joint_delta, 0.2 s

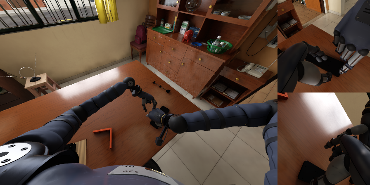R joints 79 38 -116 133 20 -57 59, 374 -42 140, 18 -9 -98, 55 84 3, 59, tips 15 -3 125, 15 98 126, 7 43 74, -10 40 66, -22 39 59. L joints 42 25 -51 92 82 -74 -15, 445 -1 152, -41 -16 -90, -34 94 -1, 35, tips 16 -30 126, 22 -79 127, 6 -82 125, -10 -41 61, -21 -40 55. Torso joints 752. Base. Head 9 50. Camera 126 13 699, 63 10 -77, 16 -99 0

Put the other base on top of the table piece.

R499469486506458445477499t500500500i500500500m500500500r500501499l500500500 L526445457448483485384548t498533499i501483499m500486501r500501504l499501502 E500500
